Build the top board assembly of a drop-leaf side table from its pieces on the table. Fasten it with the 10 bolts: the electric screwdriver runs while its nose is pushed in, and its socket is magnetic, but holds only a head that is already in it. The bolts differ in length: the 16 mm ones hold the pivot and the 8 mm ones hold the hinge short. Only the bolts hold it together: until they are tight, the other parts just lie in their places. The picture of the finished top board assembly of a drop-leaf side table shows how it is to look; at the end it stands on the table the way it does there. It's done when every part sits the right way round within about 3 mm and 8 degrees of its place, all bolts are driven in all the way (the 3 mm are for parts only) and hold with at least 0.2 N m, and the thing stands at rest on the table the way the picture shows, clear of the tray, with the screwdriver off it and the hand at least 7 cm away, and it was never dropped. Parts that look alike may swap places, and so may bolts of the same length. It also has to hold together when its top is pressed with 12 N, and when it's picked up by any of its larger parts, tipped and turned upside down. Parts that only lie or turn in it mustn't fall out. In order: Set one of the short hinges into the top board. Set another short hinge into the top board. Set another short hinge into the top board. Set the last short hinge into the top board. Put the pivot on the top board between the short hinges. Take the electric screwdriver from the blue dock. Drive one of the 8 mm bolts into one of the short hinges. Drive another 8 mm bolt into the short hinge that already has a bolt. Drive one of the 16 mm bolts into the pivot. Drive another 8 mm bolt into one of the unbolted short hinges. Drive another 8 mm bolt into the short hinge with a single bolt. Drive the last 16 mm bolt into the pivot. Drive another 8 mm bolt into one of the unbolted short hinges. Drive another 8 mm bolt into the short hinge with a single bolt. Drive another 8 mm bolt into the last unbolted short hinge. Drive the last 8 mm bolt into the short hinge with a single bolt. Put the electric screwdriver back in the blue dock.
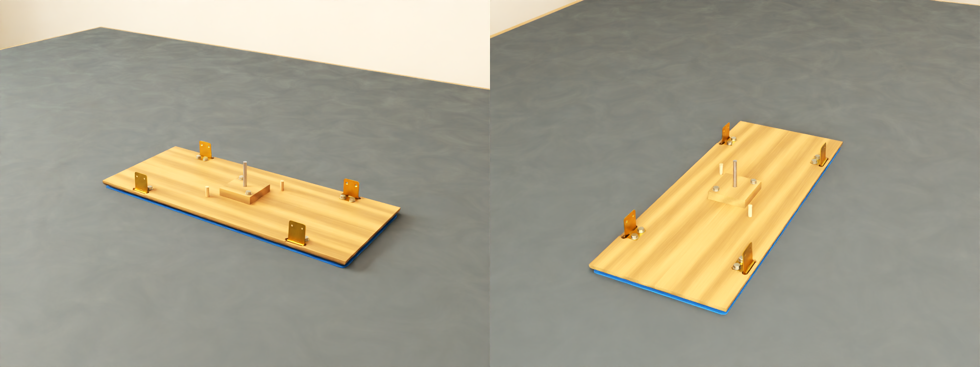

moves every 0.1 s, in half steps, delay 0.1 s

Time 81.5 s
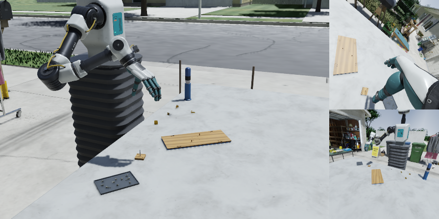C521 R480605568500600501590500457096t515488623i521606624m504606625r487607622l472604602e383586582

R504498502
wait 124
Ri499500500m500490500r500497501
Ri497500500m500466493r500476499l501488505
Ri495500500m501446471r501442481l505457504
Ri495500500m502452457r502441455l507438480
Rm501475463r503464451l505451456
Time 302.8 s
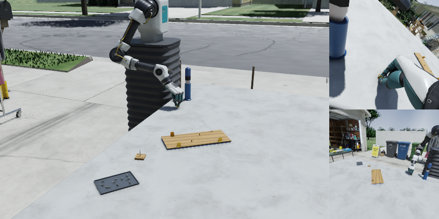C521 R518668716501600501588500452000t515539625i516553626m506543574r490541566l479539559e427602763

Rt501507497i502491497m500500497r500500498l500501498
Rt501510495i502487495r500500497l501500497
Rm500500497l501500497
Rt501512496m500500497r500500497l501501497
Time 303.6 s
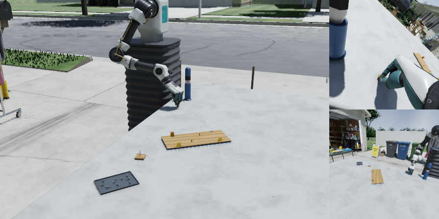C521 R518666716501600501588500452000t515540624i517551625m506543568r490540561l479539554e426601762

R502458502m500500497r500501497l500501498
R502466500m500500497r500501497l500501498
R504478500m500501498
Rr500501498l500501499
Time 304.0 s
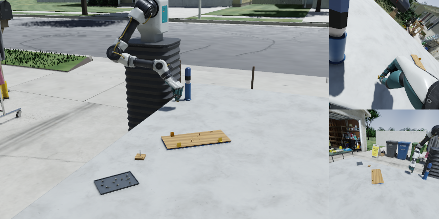C521 R518659716501600500588499452000t515540624i517551625m506544564r490542557l479541552e423598758

R502496502m500501499r500501499
hold
hold
hold
hold
hold
hold
Rt502512496
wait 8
B500497500
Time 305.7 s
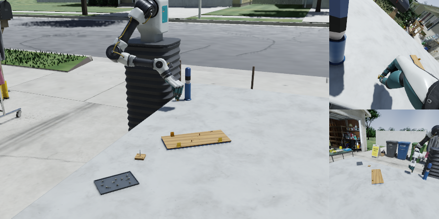C521 R518658716501600501588500452000t515541624i517551625m506545563r490543556l478542551e423598757

B500491500
B500484500
B500478499
B500472499
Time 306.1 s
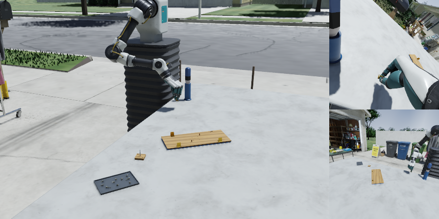C521 R516658711501600500588500452000t515541624i517551625m506545563r490543556l478542551e420597752

B500466499
B501462500
B501458500
B500455499
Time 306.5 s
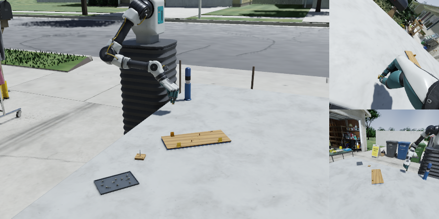C521 R509658696501600501588500452000t515541624i517551625m506545563r490543556l478542551e414597737

B500452499
B500450499
B500450499
B500449499
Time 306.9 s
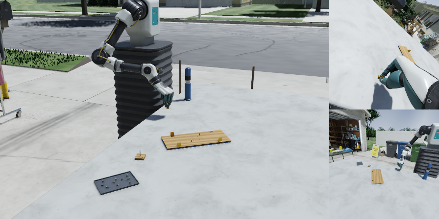C521 R500658677501600501588500452000t515541624i517551625m506545563r490543556l478542551e405597719

B501451499
B501453499
B500456499
B500459499
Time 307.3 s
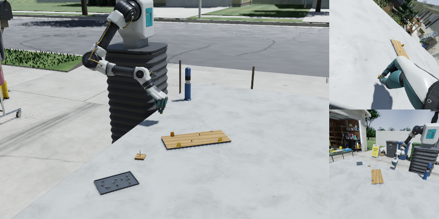C521 R492658659501600501587500451000t515541624i517551625m506545563r490543556l478542551e397598701

B500464500
B500469500
B500475500
B501481499
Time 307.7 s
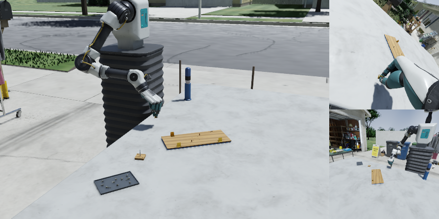C521 R486658646501600501587500451000t515541624i517551625m506545563r490543556l478542551e391598689

R504498502 B500487499
B500493500
hold
hold
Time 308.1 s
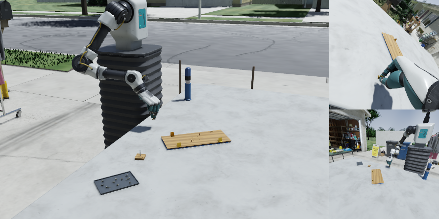C521 R484658643501600501587500451000t515541624i517551625m506545563r490543556l478542551e390598686

hold
hold
hold
hold
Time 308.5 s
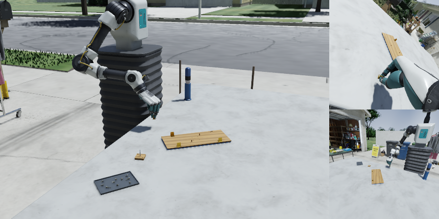C521 R484658643501600501587500451000t515541624i517551625m506545563r490543556l478542551e390598685

hold
hold
hold
hold
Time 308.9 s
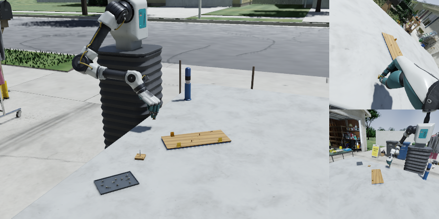C521 R484658643501600501587500451000t515541624i517551625m506545563r490543556l478542551e390598685

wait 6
R504498496500502500500
R511498484498508502500
R519498469496516502500
R532494453496524502500
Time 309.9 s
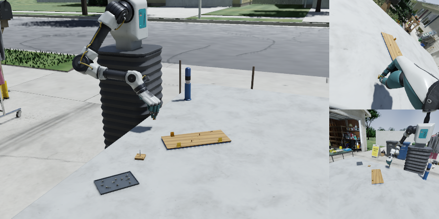C521 R485658641500600500585500448000t515541624i517551625m506545563r490543556l478542551e393600685

R538492443496532502500
R542488439494536502500
R544486442494538502500
R546482448494540500500
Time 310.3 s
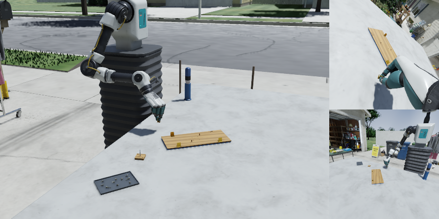C521 R493657629499600497572499430000t515541624i517551625m506545563r490543556l478542551e407607685

R548478452496540500500
R548474458496538498500t503512496
R549474462496538498500
R551482464496538498500
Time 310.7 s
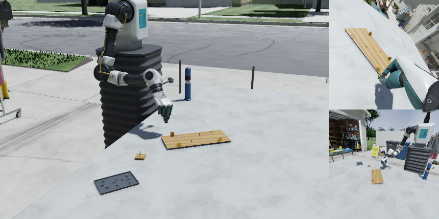C521 R503653619499600495549496413000t515541624i517551625m506545563r490543556l478542551e425611685

R557496464496540498500
R567520468496540496500
R579534479494536496500
R592534493494530496500
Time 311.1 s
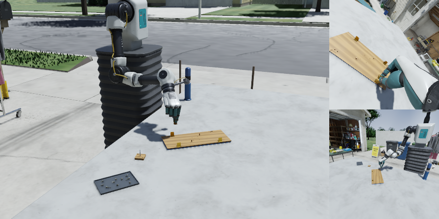C521 R515655611499600494522494403000t516541624i517551625m506545563r490543556l478542551e448612686

R600524510492524498500
R601514524492516498500
R603506534492510496500t502511496
R599500540494504496500
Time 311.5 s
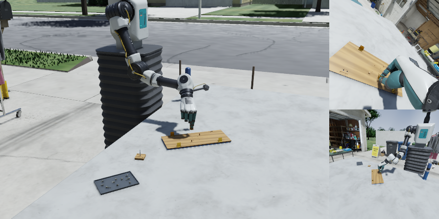C521 R536660613500599489507489401000t516541624i517551625m506545563r490543556l478542551e471606690

R593498541494500496500
R577502535494498498500
R555512526496498498500
R525522515
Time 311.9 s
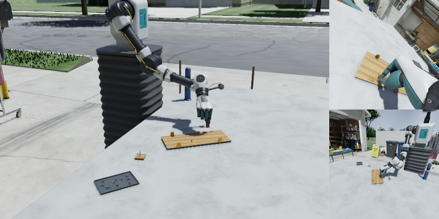C521 R555661620501599485506485401000t516541624i517551625m506545563r490543556l478542551e485597692

R504524508
R498514504
hold
hold
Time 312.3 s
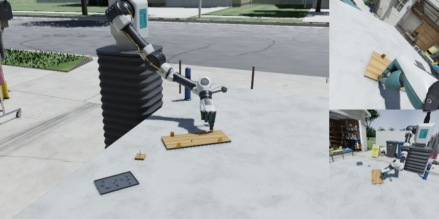C521 R556665622502599485506485401000t516541624i517551625m506545563r490543556l478542551e487596691

R498496502
hold
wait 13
R498498502500498500500
R494500500504496502500
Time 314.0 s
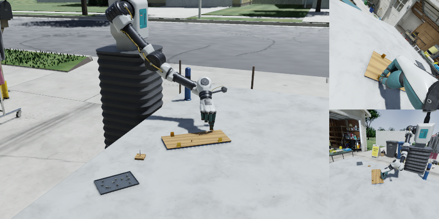C521 R556665621502599485507485401000t516541624i517551625m506545563r490543556l478542551e486596691

R492502498504494502500t501511496
R494502498
hold
R500498502
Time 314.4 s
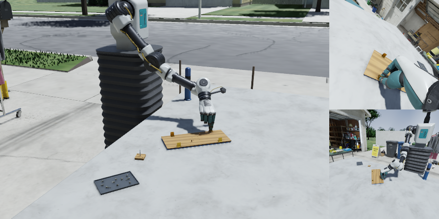C521 R555666621502599487510487401000t515541624i517551625m506545563r490543556l478542551e485597690

R500498504
hold
hold
hold
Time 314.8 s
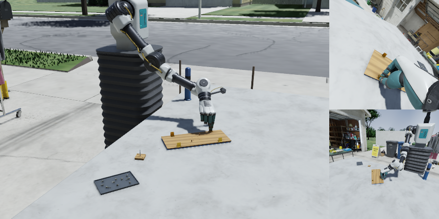C521 R555666621502599487510487401000t515541624i517551625m506545563r490543556l478542551e486597690

R500498502
hold
R502498502
R504496502
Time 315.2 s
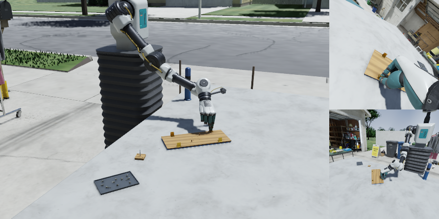C521 R556667621501599487510487401000t515541624i517551625m506545563r490543556l478542551e486596690

R504496502
R504498504
Rt502511496
hold
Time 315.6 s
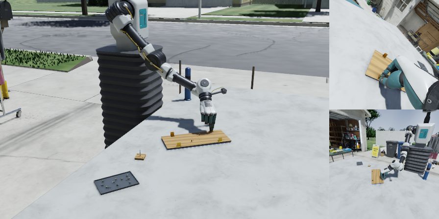C521 R557667621502599487510487401000t515541624i517551625m506545563r490543556l478542551e487595690

hold
hold
hold
hold
hold
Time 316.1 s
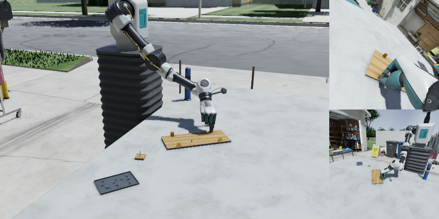C521 R556667621502599487510487401000t515541624i517551625m506545563r490543556l478542551e487595690

hold
hold
Ri502489496
Rt501505498i501495498
Rt500499500i500500499
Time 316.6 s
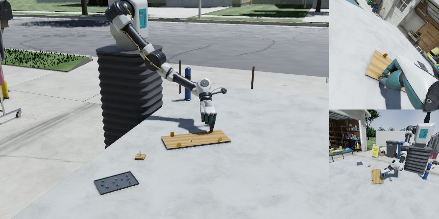C521 R557667621502599487510487401000t515541624i517551625m506545563r490543556l478542551e487595690

Rt500497500i500502500
Rt500496500i499504500
Rt501492500i499509500m500499503r500499502l500499502
Rt500494500m500500504r500499504l500499503
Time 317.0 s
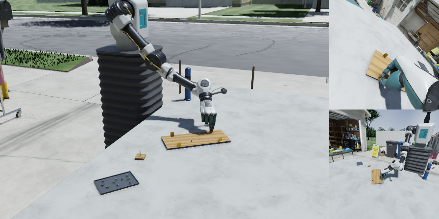C521 R557667621502599487510487401000t515536624i516556625m506544564r490542557l478541551e487595690

Rm500497505l501497504
Rm500499506r500499506l501499505
Rm500501504l500500503
Rm500501504r500499505l500500503
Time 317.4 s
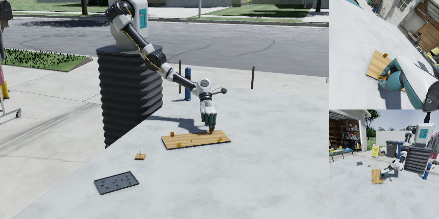C521 R557667621502599487510487401005t515532624i516562625m506543570r490541563l479540557e487595690

Rr500500502
Rm500500502r500500502l500500502
Rm500500502
Rl500500501
hold
R500492502
R500480502
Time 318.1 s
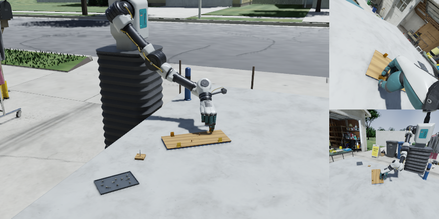C521 R557667621502599487510487401006t515532624i516562625m506543574r490541566l479539559e487595690

R500468502t500492500i499508500
R496456502t500489500i499510500
R492452502t500493500i499507500
R488454502t500493500i500506500
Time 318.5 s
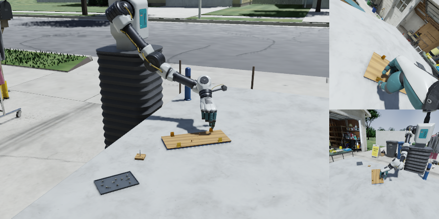C521 R556660621502599487510487401018t515524624i515570625m506543574r490541566l479539559e484598692

R490464504i500504500
R494478504
hold
hold
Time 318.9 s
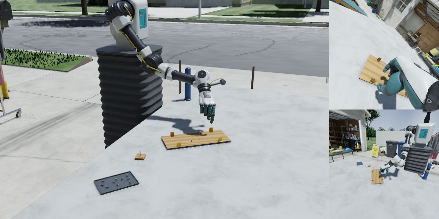C521 R555655621502599487510487401025t514519624i515574625m506543574r490541566l479539559e482600693

hold
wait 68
B500499500
B500494500
B500485500
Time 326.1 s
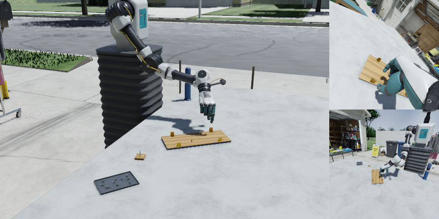C521 R555655621502599487510487401025t514519624i515574625m506543574r490541566l479539559e482600692

B500474500
B500465499
B499458499
B499453499
